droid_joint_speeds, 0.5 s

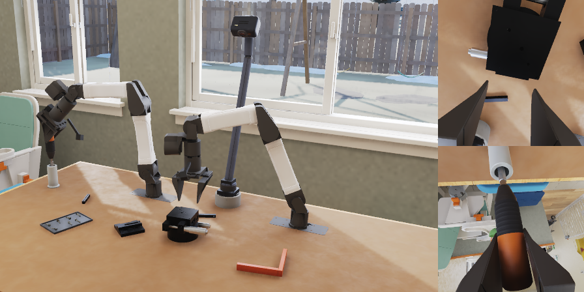R joints -75 6 88 42 90 0, 172 -720 205, 17 -68 -72, 97 25 0, 36. L joints 65 23 78 79 90 -107, 259 -34 111, -1 1 -100, 14 -99 -1, 64. Camera 1555 667 728, -87 -40 -28, -42 91 2

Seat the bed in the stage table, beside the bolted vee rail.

[0.01, -0.03, 0.30, -0.27, 0.00, 0.00, 0.65, 0.00, 0.00, 0.00, 0.00, 0.00, 0.00, 0.15]
